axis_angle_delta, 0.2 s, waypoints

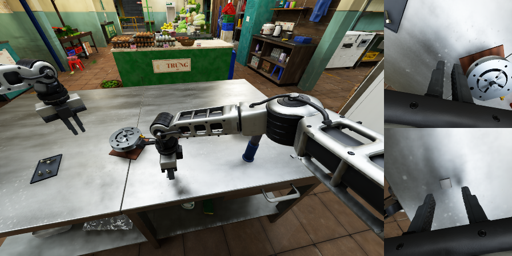R 415 77 33, -1 0 -100, 99 14 -1, 43. L 510 419 148, 0 0 -100, 69 -72 0, 13. Base. Head 0 40. Camera 125 0 480, 77 0 -64, 0 -100 0

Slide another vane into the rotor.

right position: -0.1 0.0 -0.5; gripper: 3.8
left position: 0.0 0.0 0.0
base: 0.0 0.0 0.0
